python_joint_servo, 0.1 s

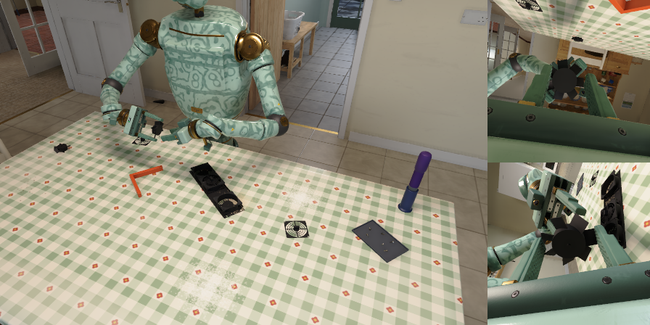R joints 40 35 -50 102 134 -53 -5, 439 -1 189, -1 99 -12, 57 -9 -82, 68. L joints 32 33 -30 108 117 -79 -33, 439 56 179, 1 -92 -39, 100 1 0, 46. Torso joints 305. Base. Camera 1301 755 821, -74 -34 -58, -42 91 1
right.servo_j([0.693, 0.615, -0.867, 1.778, 2.343, -0.924, -0.092])
right.gripper.move(0.068)
left.servo_j([0.553, 0.575, -0.516, 1.888, 2.043, -1.371, -0.572])
left.gripper.move(0.046)
torso.move(0.305)
base.move(0.000, 0.000, 0.000)

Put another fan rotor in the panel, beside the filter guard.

right.gripper.move(0.065)
left.servo_j([0.572, 0.541, -0.547, 1.897, 1.990, -1.351, -0.532])
